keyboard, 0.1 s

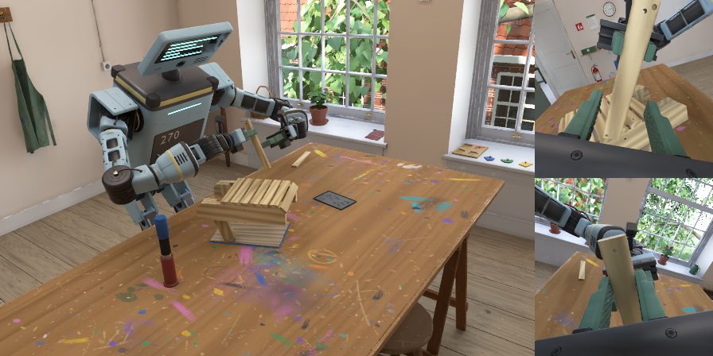R -91 546 1648, 62 5 78, 70 -50 -52, 27. L -39 596 1669, -62 0 -78, -68 50 54, 50. Base. Camera 868, -2 40 92, 100 6 0

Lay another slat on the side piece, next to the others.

R> a4 r2 s4 k2 j2 x27 L> d7 f2 w9 i2 q1 l1
